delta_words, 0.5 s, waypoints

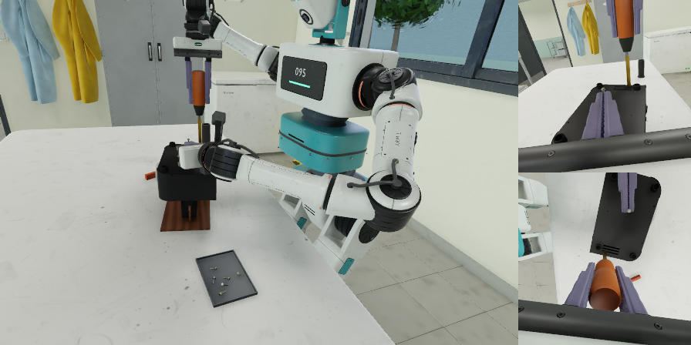R -166 185 907, 1 100 0, -97 1 -24, 36. L -168 285 774, -47 20 86, 88 0 48, 2. Base. Camera 1257, 3 41 91, 100 -6 0

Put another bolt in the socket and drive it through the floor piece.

R left 4 up 49 near 14 cw 14 close 36 L right 0 close 2 B500500500
